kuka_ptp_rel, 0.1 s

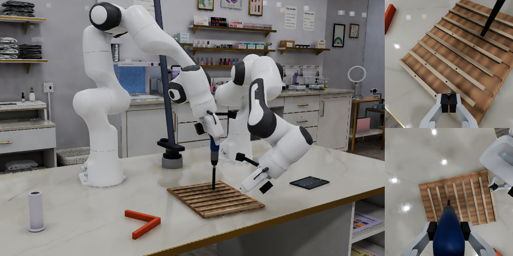R joints 20 -7 19 151 36 22 -63, 428 -69 213, 10 33 -94, 94 -33 -1, 34. L joints 27 55 2 76 39 73 38, 595 -60 69, -53 -42 -74, -53 84 -10, 2. Camera 1574 -923 509, -82 54 -17, 55 84 1

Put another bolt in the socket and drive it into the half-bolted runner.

R: GRIP(0.4)
L: PTP_REL {A1 0.33, A2 0.90, A3 0.40, A4 -0.59, A5 0.78, A6 -0.18, A7 1.99}
L: GRIP(3.3)
